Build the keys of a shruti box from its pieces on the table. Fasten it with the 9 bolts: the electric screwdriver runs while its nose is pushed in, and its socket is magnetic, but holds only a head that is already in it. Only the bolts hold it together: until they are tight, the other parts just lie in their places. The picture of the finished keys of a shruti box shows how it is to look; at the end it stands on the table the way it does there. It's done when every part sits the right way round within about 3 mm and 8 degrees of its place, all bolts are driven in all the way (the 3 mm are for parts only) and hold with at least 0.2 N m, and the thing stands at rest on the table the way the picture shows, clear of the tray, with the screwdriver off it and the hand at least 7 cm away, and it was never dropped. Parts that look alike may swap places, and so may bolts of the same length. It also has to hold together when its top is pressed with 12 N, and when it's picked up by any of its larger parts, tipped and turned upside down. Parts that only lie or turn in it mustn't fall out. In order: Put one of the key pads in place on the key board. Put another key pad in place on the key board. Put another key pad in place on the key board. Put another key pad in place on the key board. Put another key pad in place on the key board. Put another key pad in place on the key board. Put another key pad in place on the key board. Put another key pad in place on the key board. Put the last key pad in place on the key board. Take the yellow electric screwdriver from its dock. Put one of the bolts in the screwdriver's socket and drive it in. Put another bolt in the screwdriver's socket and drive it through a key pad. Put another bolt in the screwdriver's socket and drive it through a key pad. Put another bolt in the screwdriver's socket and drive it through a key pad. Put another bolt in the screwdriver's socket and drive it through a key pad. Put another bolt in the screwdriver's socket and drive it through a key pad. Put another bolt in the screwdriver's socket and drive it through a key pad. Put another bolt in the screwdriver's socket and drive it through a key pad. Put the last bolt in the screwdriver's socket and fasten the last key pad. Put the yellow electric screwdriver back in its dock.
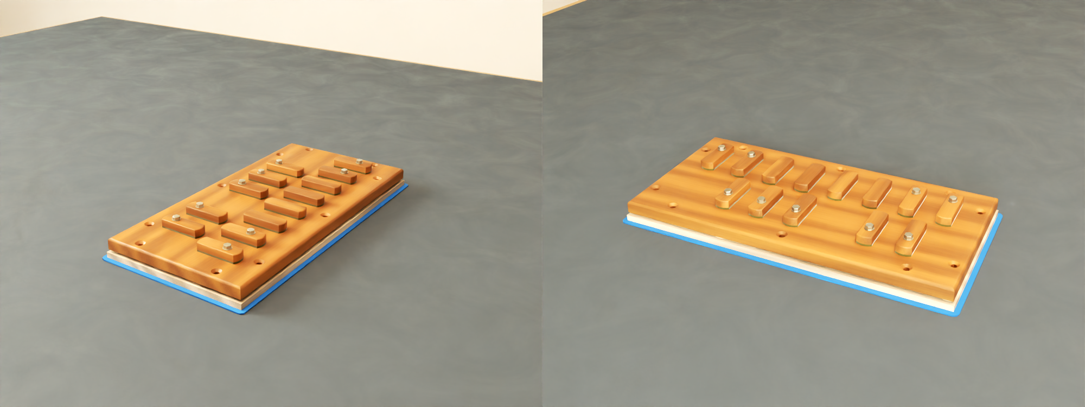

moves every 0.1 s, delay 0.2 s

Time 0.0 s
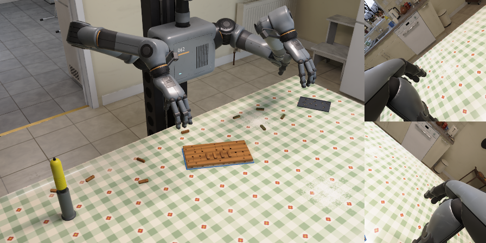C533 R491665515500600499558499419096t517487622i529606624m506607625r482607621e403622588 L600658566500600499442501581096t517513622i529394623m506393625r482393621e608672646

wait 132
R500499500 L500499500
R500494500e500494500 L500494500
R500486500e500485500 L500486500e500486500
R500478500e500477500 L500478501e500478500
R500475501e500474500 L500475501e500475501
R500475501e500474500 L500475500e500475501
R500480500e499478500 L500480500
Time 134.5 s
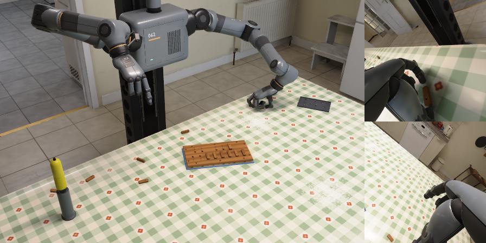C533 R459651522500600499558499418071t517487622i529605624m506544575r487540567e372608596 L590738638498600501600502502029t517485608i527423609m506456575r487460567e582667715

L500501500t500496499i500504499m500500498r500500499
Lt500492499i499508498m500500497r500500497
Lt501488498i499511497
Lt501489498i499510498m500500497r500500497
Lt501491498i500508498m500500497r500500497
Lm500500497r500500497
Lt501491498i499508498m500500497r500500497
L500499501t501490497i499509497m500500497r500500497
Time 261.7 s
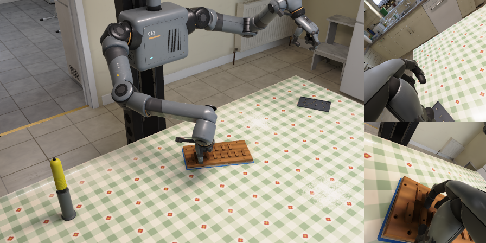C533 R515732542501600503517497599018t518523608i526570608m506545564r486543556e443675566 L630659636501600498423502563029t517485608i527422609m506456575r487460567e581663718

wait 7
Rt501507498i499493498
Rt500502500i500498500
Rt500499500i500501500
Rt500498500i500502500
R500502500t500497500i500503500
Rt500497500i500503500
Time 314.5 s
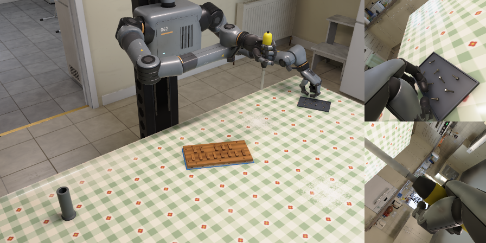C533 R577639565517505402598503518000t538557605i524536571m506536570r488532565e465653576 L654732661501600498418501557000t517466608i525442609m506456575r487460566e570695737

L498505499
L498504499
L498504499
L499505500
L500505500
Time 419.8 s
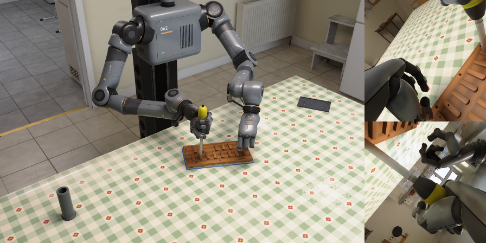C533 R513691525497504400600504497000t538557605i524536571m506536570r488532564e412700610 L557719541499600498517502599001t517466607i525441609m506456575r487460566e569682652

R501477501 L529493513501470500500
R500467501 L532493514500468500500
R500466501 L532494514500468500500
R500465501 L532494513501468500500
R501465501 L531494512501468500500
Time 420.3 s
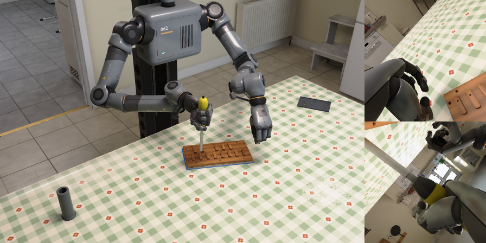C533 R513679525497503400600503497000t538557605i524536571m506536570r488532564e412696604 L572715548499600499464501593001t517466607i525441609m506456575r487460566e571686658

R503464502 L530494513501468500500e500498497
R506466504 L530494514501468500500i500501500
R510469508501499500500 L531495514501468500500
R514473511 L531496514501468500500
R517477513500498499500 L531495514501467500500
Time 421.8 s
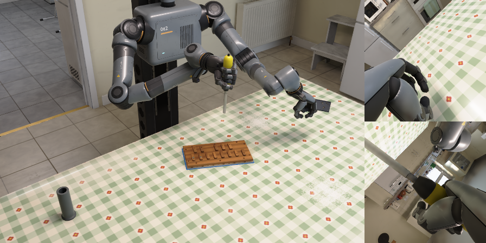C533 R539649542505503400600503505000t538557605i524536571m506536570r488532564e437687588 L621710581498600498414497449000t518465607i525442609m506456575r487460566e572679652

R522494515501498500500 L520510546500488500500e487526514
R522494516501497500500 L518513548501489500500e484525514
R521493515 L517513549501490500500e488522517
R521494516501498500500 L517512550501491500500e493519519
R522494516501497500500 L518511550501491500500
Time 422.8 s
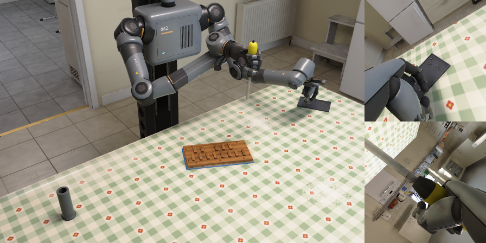C533 R564643558513503401599503513000t538557605i524536571m506536570r488532564e460683588 L642722632498600497442496418000t518465607i525442609m506456575r487460566e567699672

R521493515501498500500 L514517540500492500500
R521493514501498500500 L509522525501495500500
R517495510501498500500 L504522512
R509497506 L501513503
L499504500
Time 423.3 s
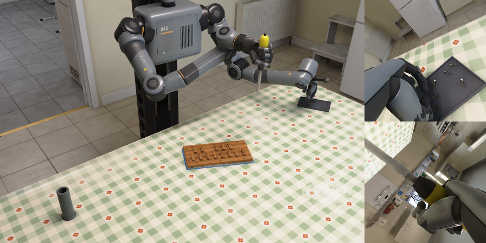C533 R576641565516504401599503516000t538557605i524536571m506536570r488532564e470679590 L648732649498600497452496412000t517465607i525442609m506456575r487460566e566702677

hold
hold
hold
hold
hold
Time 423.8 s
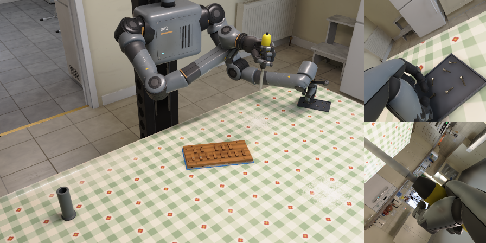C533 R576640566517504402599503517000t538557605i524536571m506536570r488532564e471679590 L648733649499600497452497412000t517465607i525442609m506456575r487460566e565702678

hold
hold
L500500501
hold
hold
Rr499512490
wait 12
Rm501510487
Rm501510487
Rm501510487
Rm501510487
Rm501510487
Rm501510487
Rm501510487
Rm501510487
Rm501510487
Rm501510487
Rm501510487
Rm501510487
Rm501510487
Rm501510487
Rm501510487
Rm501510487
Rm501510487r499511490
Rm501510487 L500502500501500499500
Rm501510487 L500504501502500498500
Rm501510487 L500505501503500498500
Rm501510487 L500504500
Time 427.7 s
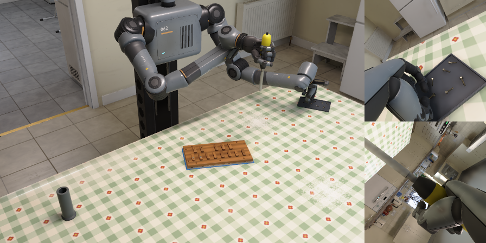C533 R576640566517504402599503517000t538557605i524536571m506536570r488532564e471679590 L648734649500600498452499412000t517465607i525442609m506456575r487460566e565703678

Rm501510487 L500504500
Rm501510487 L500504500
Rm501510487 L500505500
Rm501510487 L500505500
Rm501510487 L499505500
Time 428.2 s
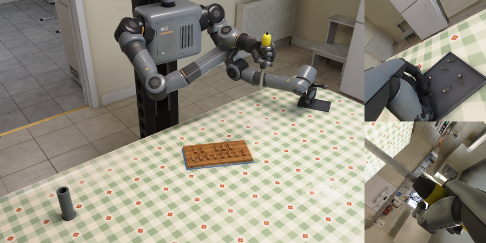C533 R576640566517504402599503517000t538557605i524536571m506536570r488532564e471679590 L648737649501600500452501412000t517465607i525442609m506456575r487460566e565703678

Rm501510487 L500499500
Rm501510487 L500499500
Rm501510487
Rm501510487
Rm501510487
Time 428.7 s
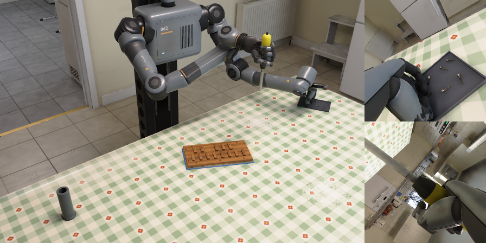C533 R576640566517504402599503517000t538557605i524536571m506536570r488532564e471679590 L649737649501600500452501412000t518465607i525442609m506456575r487460566e565703678

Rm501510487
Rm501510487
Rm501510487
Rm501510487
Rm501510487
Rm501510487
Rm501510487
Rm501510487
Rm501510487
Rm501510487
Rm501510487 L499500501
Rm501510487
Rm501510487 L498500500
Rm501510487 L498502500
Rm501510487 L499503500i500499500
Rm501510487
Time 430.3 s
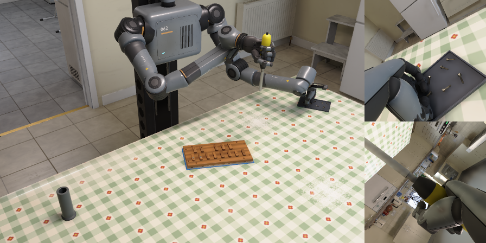C533 R576640566517504402599503517000t538557605i524536571m506536570r488532564e471679590 L648737649501600500452501412000t518465607i525442609m506456575r487460566e565703678

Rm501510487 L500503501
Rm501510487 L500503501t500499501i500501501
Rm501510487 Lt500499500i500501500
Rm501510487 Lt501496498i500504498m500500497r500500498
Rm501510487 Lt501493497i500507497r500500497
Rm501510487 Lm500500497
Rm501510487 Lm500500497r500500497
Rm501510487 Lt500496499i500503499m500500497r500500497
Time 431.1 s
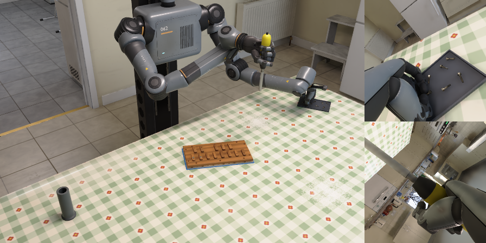C533 R576641566517504402599503517000t538557605i524536571m506536570r488532564e471679590 L648738649501600500452501412000t518460605i525447606m506456572r487460564e565703678

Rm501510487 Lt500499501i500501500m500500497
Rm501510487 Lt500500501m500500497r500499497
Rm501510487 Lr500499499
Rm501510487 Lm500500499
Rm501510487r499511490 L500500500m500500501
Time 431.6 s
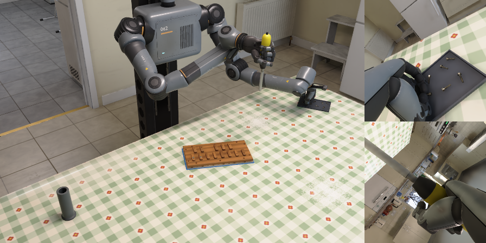C533 R576640566517504402599502517000t538557605i524536571m506536570r488532564e471679590 L648738649501600500452501412000t518460605i525447607m506456568r487459560e565703678

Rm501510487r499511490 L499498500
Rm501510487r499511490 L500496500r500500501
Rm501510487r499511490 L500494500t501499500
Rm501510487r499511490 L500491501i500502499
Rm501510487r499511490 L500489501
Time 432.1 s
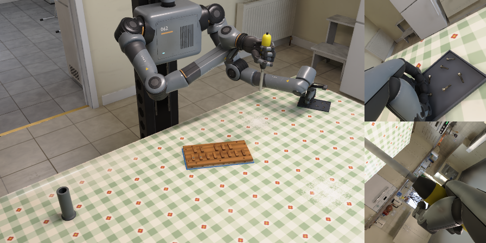C533 R576641565517504402599503517000t538557605i524536571m506536570r488532564e471679590 L648736649501600500452500412000t518460606i525447607m506456568r487459561e565703678

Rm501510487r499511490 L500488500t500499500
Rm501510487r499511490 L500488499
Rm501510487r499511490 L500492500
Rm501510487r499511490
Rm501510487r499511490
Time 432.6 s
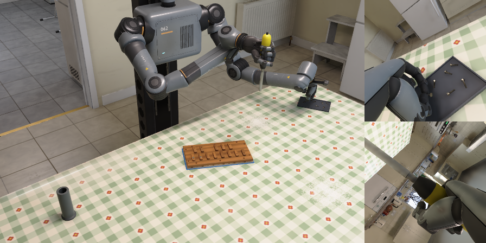C533 R576640565517504402599503517000t538557605i524536571m506536570r488532564e471679590 L648731649501600500452500412000t518460606i525447607m506456568r487459561e566702677

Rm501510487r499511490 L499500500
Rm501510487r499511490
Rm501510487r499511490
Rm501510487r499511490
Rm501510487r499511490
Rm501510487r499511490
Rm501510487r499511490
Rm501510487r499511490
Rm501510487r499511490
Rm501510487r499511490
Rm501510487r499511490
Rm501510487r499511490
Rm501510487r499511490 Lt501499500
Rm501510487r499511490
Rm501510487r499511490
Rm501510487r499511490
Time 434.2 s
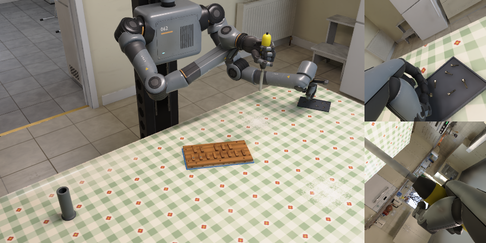C533 R576640566517504402599503517000t538557605i524536571m506536570r488532564e471679590 L648731649501600500452500412000t518460606i525447607m506456568r487459561e566702677

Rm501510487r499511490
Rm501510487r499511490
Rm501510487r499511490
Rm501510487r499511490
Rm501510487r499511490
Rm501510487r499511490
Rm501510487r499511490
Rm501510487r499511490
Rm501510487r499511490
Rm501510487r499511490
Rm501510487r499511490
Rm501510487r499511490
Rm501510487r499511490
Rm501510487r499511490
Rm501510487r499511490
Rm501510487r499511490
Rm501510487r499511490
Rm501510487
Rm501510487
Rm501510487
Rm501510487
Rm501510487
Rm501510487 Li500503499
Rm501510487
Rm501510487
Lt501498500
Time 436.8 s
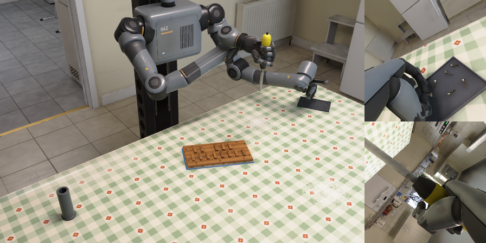C533 R576640566517504402599503517000t538557605i524536571m506536570r488532564e471679590 L648731649501600500452500412000t518460606i524447608m506456568r487459561e566702677

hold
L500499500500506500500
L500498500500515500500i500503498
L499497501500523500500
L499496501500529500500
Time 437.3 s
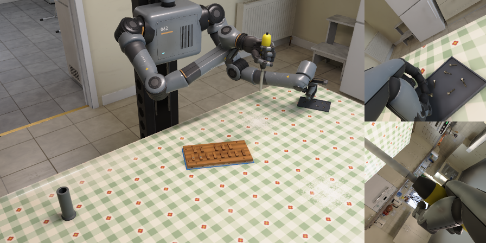C533 R576641565517504402599503517000t538557605i524536571m506536570r488532564e471679590 L648731649501600500443501418000t518460607i524447608m506456568r487459561e565704680

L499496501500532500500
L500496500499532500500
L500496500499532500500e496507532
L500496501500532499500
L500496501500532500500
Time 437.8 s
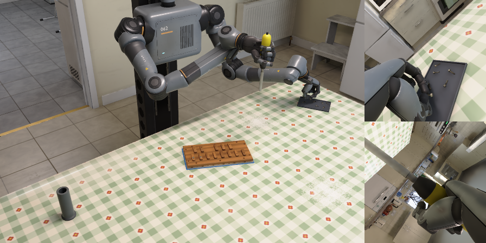C533 R576641565517504402599503517000t538557605i524536571m506536570r488532564e471679590 L649729650501600500408500462000t518460607i524447608m506456568r487459561e561709694

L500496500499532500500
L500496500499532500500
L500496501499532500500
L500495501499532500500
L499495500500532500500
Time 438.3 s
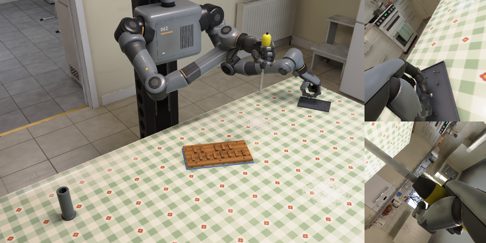C533 R576640565517504402599503517000t538557605i524536571m506536570r488532564e471679590 L649727651501600499402501521000t518460607i524447608m506456568r487459561e561709709

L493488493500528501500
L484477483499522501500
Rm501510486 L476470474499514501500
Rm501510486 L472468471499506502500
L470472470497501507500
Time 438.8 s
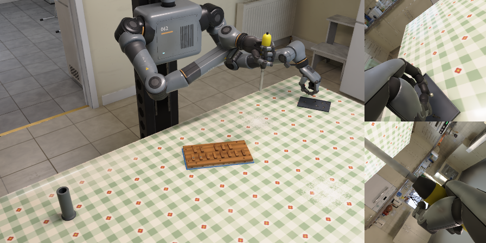C533 R576640566517504402599503517000t538557605i524536571m506536570r488532564e471679590 L644718644500600499422501562000t518460607i524447608m506456568r487459561e566706714

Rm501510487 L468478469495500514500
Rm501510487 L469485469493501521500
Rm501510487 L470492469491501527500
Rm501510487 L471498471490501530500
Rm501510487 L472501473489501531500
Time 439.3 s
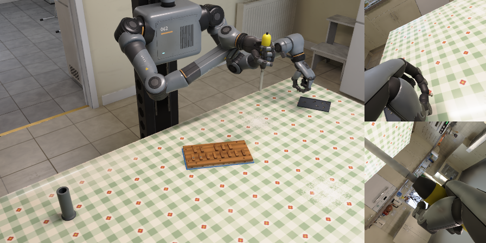C533 R576640566517504402599503517000t538557605i524536571m506535570r488532564e471679590 L626708627471595489425485565000t518460607i524447608m506456568r487459561e568706699

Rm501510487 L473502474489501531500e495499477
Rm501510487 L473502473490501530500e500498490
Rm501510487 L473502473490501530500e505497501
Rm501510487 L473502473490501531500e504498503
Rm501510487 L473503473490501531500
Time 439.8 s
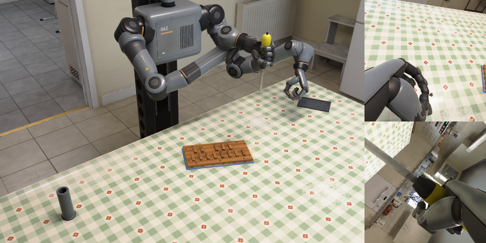C533 R576640565517504402599503517000t538557605i524536571m506535570r488532564e471679590 L609708611425561475443460572000t518460607i524447608m506456568r487459561e567705690

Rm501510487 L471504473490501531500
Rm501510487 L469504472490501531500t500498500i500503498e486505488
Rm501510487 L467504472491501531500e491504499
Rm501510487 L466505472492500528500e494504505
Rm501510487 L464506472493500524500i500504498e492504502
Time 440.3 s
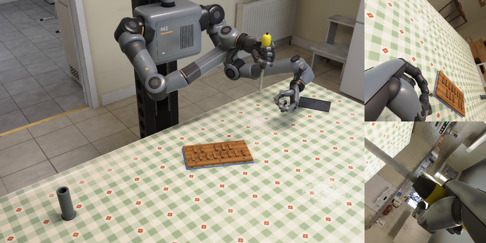C533 R576641565517504402599503517000t538557605i524536571m506535570r488532564e471679590 L591708596404504471473448581000t518459607i524447608m506456568r487459561e563706685

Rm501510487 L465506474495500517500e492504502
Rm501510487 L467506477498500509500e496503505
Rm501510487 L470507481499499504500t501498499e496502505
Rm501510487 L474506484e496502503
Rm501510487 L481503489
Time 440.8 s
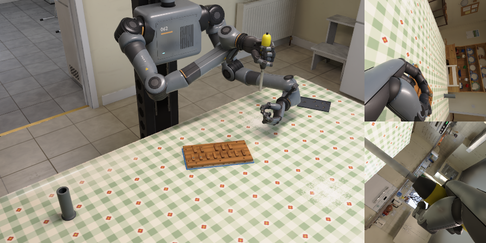C533 R576640565517504402599502517000t538557605i524536571m506535570r488532564e471679590 L574710582407475473488450586000t518459607i524448608m506456568r487459561e560708687

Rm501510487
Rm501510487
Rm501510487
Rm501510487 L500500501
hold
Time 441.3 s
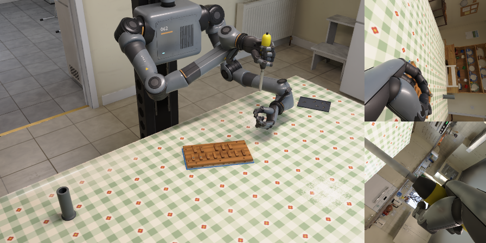C533 R576640565517504402599503517000t538557605i524536571m506535570r488532564e471679590 L569710580407475472488450586000t518459607i524448608m506456568r487459561e559708687

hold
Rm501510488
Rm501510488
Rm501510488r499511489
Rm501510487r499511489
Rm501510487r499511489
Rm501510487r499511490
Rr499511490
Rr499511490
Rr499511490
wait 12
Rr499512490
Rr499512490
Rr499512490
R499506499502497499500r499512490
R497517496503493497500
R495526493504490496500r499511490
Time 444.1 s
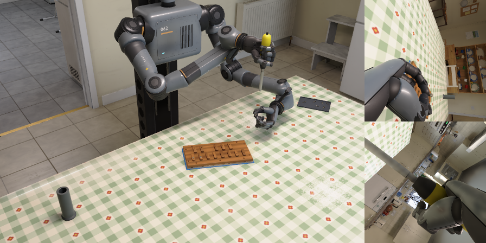C533 R576642565519505402598502519000t538557605i524536571m506536570r488532564e470680590 L569710580407475472488450586000t518459607i524448608m506456568r487459561e559708687

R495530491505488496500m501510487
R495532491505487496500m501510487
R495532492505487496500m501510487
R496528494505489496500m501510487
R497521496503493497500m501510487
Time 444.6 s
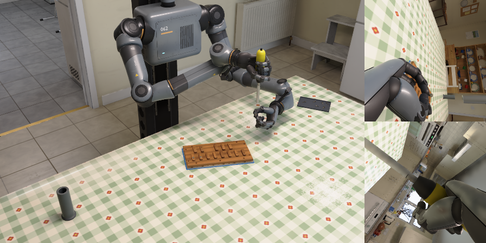C533 R575658561539510409592492539000t538557605i524536571m506536570r488532564e454689591 L569710580407476472488450586000t518459607i524448608m506456568r487459561e559708687

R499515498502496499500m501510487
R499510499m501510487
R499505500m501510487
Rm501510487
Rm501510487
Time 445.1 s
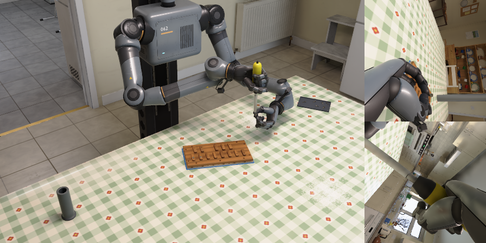C533 R574666560546511412589489545000t538557605i524536571m506536570r488532564e448692593 L569710580407475472488450586000t518459607i524448608m506456568r487459561e559708687

Ri500507485m501510487
Rm501510487
Rm501510487
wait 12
R501500499
R501501496
L500500500
R500501499
R500501500
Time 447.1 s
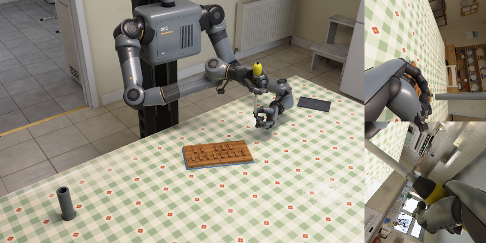C533 R574666559546511412589489545000t538557605i524536571m506536570r488532564e448692593 L569710580407475472488450586000t518459607i524448608m506456568r487459561e559708687

hold
Ri500508486
Ri500508486
Ri500508486
Ri500508486
Ri500508486
Ri500508486
Ri500508486
Ri500508486
Ri500508486
Ri500508486
Ri500508486
Ri500508486
Ri500508486
Ri500508486
Ri500508486
R500500500i500508486
R500501500i500508486
Ri500508486
